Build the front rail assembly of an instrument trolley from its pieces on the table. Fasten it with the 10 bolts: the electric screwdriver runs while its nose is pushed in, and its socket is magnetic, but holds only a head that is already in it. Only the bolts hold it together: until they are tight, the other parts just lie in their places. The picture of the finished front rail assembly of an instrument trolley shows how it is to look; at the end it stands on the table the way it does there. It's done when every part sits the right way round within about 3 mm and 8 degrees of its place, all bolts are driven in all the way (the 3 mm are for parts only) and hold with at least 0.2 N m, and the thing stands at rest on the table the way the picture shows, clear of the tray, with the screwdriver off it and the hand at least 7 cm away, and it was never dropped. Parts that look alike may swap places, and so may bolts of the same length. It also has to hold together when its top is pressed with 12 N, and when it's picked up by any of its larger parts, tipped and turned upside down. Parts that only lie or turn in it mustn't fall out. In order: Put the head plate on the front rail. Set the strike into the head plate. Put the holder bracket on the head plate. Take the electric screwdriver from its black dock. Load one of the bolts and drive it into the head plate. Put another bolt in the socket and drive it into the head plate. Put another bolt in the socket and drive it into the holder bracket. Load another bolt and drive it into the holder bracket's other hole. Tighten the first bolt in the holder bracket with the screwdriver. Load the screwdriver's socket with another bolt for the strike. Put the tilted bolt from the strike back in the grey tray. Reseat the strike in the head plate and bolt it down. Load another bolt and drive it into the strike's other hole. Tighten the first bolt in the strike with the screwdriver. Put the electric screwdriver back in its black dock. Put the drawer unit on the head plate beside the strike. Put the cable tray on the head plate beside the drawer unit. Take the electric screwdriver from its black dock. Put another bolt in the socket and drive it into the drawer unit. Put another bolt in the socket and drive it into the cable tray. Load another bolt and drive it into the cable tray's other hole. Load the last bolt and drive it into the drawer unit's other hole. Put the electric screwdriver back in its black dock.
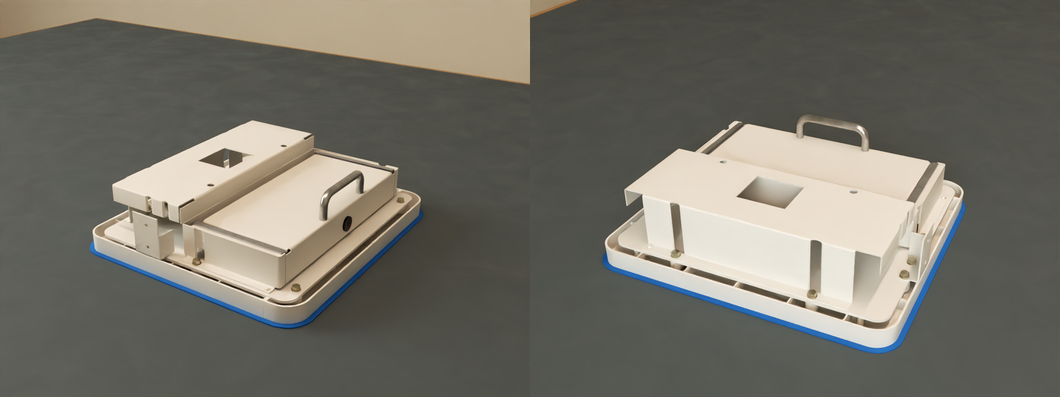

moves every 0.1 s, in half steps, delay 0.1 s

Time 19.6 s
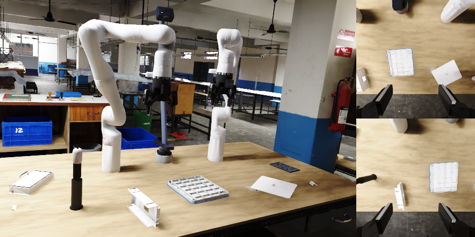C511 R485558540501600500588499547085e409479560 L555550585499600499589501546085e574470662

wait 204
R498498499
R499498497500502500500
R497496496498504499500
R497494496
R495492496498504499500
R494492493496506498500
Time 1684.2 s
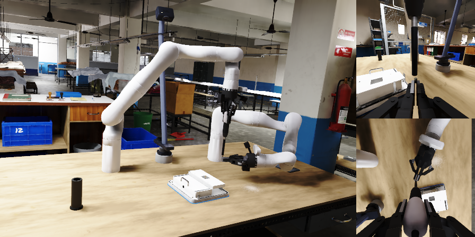C511 R566569600500600500531500405034e488491592 L569620600400506503503501600003e674575660

R500506500
R500504500
R500506500
R500508500
hold
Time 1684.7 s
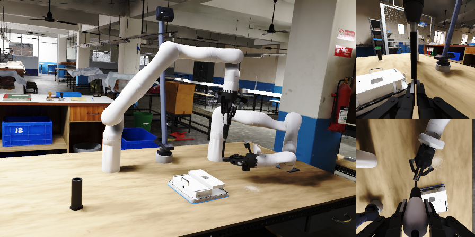C511 R566570600500600500531500405034e488491591 L569620600400506503503501600003e674574660

hold
R498496499
R499490502
R497486505
R498484508498500499500 L500502500
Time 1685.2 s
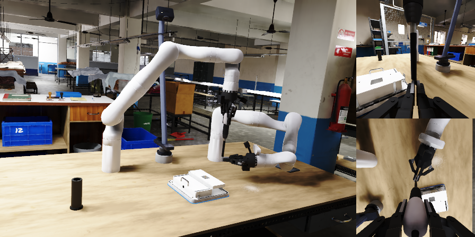C511 R566570600500600500531500405034e488491591 L568619600400506503503501600003e674574660

R499488506
hold
hold
hold
Le501514507
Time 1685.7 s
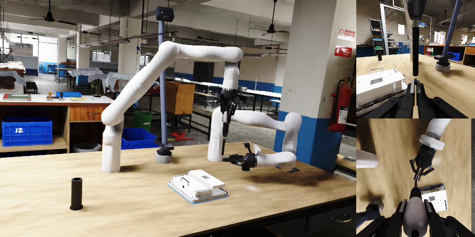C511 R566568601500600499531499405034e488491592 L568619600400506503503501600003e674575660

hold
hold
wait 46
R499500502 L500500500500500500490
R498502504498500499500
R498506504
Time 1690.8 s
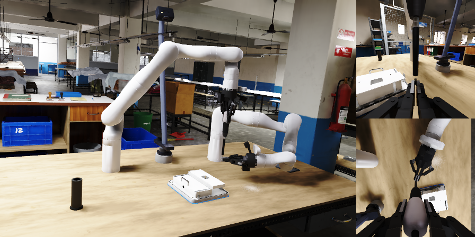C511 R566568601500600499531499405034e488491592 L568619600400506503503501600003e674576661

R499504502
R499508497
R500512500
R500516500
R500520500
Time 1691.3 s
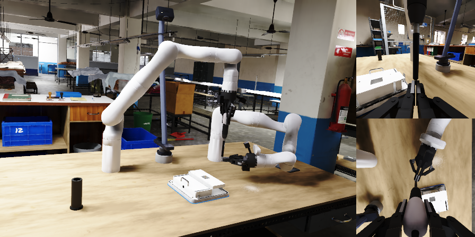C511 R566571602501600498531498405034e487490593 L568620600400506503503501600002e674576661

R500522500
hold
R498508499
R497492501
R500490500
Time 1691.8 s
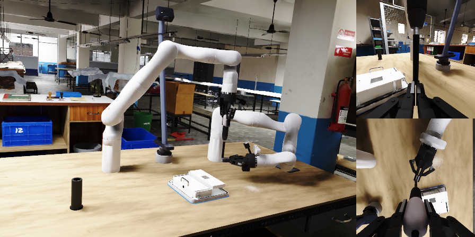C511 R566573601501600498531498405034e487490592 L569620600400507503503501600002e674576661

R500496500
hold
hold
hold
Le500508504
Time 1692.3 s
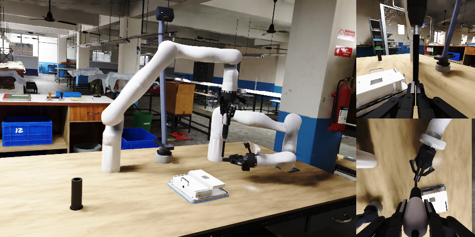C511 R566571602501600498531498405034e487490593 L568619600400506503503501600001e674576661

hold
hold
hold
hold
hold
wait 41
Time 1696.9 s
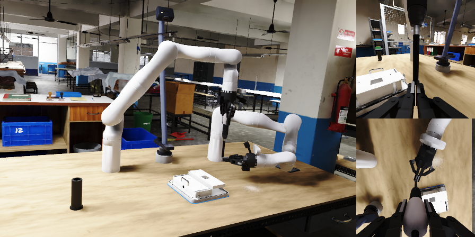C511 R566571602501600498531498405034e487490593 L568619600400506503503501600001e674577662

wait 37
L500500500500500500514
L500500500500500500503
R498496499 L502500501
R500492500 L509500500
R498486499 L521500499
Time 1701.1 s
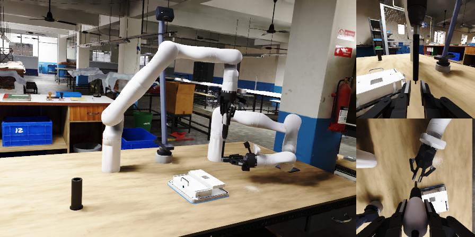C511 R566571602500600498531498405034e488490593 L568619601400506503503501600014e674577662

R490480493 L535498501503500499500
R478482481 L548498505507500494500
R457496460 L570500516520500485500
R437512446502500501500 L585502527534500476500
R429520440 L589500536539498470500
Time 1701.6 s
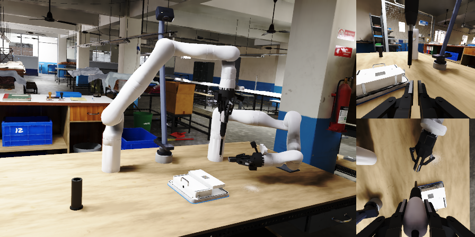C511 R561568597500600498531498405034e482487591 L580619602401511503502493600008e675571664

R430520442 L586500539540498468503
R436528448502500501500 L584500538542494467503
R446534455 L581502539543492465503
R466540473 L582502541541490464503
R487538490 L582502541539488465497
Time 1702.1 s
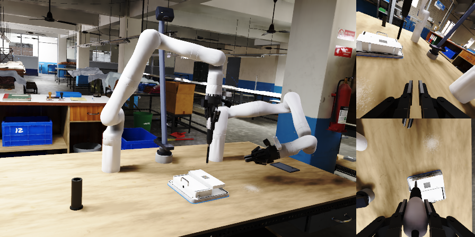C511 R543576583501600500531500405034e466479585 L603620612408538507490458590011e671543668

R498524499 L581500543537486464500
L580500545537484464500
L580498547535480464500
R500498500 L580500547533478463500
L580500547531478464500
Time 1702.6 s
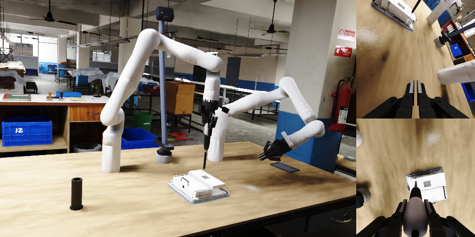C511 R542581581500600500531500405034e466479584 L625620624423562512460438568005e662522670

L578500550531476464500
L578500550529474463504
L577498552525472461504
L574500553523470460500
L576498554523468462492
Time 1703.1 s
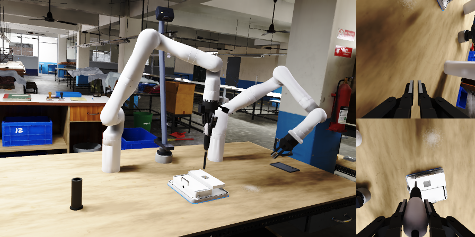C511 R542581581500600500531500405034e466479584 L645620636442580515430441541008e651507672

L574500555520468463500
L575500556516466461500
L574500558514466460500
L576500558512464461500
L575500560510464460500e467472518
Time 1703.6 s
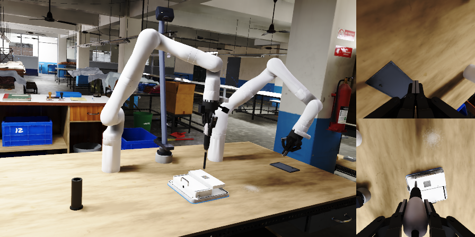C511 R542581581500600500531500405034e466479584 L667619652470594517405470502000e641496674

L571506560507464461500
L557528547504472469500
L542548538504480478500
L520560518502488487500
L506556505
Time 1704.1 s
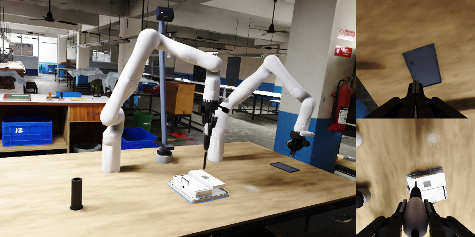C511 R542581581500600500531500405034e466479584 L684625666494598518404499473000e638493677

L499534497
hold
L501500498
hold
hold
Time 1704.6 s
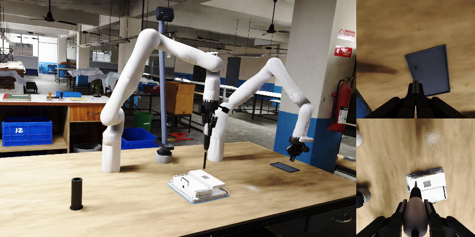C511 R542581581500600500531500405034e466479584 L685632667496598518404501471000e641496676

hold
hold
hold
hold
hold
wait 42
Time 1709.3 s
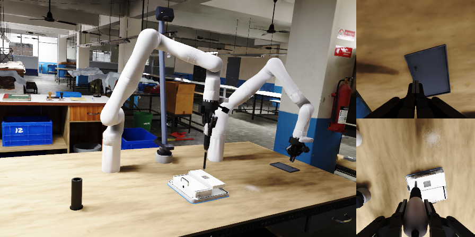C511 R542581581500600500531500405034e466479584 L685632667496598517404501471000e641496676

hold
hold
hold
hold
hold
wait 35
